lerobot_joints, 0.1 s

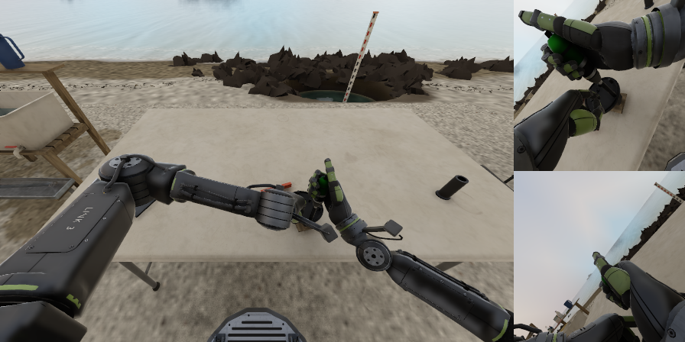R joints 3 57 -37 128 89 23 41, 417 -118 227, 32 93 18, 92 -35 17, 0, tips 65 95 80, 22 45 80, 5 35 70, -11 33 67, -29 47 75. L joints 79 10 -95 115 41 -80 80, 372 -100 97, 0 0 -100, -87 50 0, 0, tips 33 -78 94, 29 -110 121, 6 -41 64, -10 -38 59, -22 -38 54. Torso joints 369. Base. Head 0 45. Camera 102 -2 580, 71 0 -71, 0 -100 0
{"right_j1.pos": 3.0, "right_j2.pos": 56.8, "right_j3.pos": -37.1, "right_j4.pos": 127.6, "right_j5.pos": 89.5, "right_j6.pos": 23.4, "right_j7.pos": 41.1, "right_grip.pos": 0, "right_thumb_x.pos": 65.1, "right_thumb_y.pos": 95.2, "right_thumb_z.pos": 79.6, "right_index_x.pos": 21.5, "right_index_y.pos": 44.7, "right_index_z.pos": 80.3, "right_middle_x.pos": 4.9, "right_middle_y.pos": 35.3, "right_middle_z.pos": 69.5, "right_ring_x.pos": -10.8, "right_ring_y.pos": 32.6, "right_ring_z.pos": 66.7, "right_little_x.pos": -28.9, "right_little_y.pos": 47.1, "right_little_z.pos": 75.2, "left_j1.pos": 79.2, "left_j2.pos": 9.7, "left_j3.pos": -95.1, "left_j4.pos": 114.9, "left_j5.pos": 41.1, "left_j6.pos": -80.1, "left_j7.pos": 79.7, "left_grip.pos": 0, "left_thumb_x.pos": 32.8, "left_thumb_y.pos": -78.0, "left_thumb_z.pos": 94.1, "left_index_x.pos": 28.6, "left_index_y.pos": -110.1, "left_index_z.pos": 121.4, "left_middle_x.pos": 5.6, "left_middle_y.pos": -40.7, "left_middle_z.pos": 63.8, "left_ring_x.pos": -9.9, "left_ring_y.pos": -37.9, "left_ring_z.pos": 58.9, "left_little_x.pos": -21.9, "left_little_y.pos": -37.7, "left_little_z.pos": 54.5, "t1.pos": 369.2, "forward.pos": 0.0, "left.pos": 0.0, "turn_left.pos": 0.0, "pan.pos": 0.0, "tilt.pos": 45.0}

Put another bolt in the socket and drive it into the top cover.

{"right_j1.pos": 2.8, "right_j2.pos": 56.6, "right_j3.pos": -37.5, "right_j4.pos": 127.1, "right_j5.pos": 88.1, "right_j6.pos": 23.8, "right_j7.pos": 42.3, "right_grip.pos": 0, "right_thumb_x.pos": 64.0, "right_thumb_y.pos": 95.5, "right_thumb_z.pos": 80.1, "right_index_x.pos": 21.6, "right_index_y.pos": 45.6, "right_index_z.pos": 80.3, "right_middle_x.pos": 4.8, "right_middle_y.pos": 35.6, "right_middle_z.pos": 68.2, "right_ring_x.pos": -10.9, "right_ring_y.pos": 33.1, "right_ring_z.pos": 65.4, "right_little_x.pos": -28.9, "right_little_y.pos": 47.0, "right_little_z.pos": 74.5, "left_j1.pos": 79.2, "left_j2.pos": 9.7, "left_j3.pos": -95.1, "left_j4.pos": 114.8, "left_j5.pos": 41.1, "left_j6.pos": -80.0, "left_j7.pos": 79.7, "left_grip.pos": 0, "left_thumb_x.pos": 33.1, "left_thumb_y.pos": -77.2, "left_thumb_z.pos": 94.3, "left_index_x.pos": 28.1, "left_index_y.pos": -109.2, "left_index_z.pos": 121.8, "left_middle_x.pos": 5.5, "left_middle_y.pos": -40.7, "left_middle_z.pos": 63.7, "left_ring_x.pos": -10.0, "left_ring_y.pos": -37.7, "left_ring_z.pos": 59.5, "left_little_x.pos": -21.8, "left_little_y.pos": -37.7, "left_little_z.pos": 54.3, "t1.pos": 369.1, "forward.pos": 0.0, "left.pos": -0.1, "turn_left.pos": 0.0, "pan.pos": 0.0, "tilt.pos": 45.0}
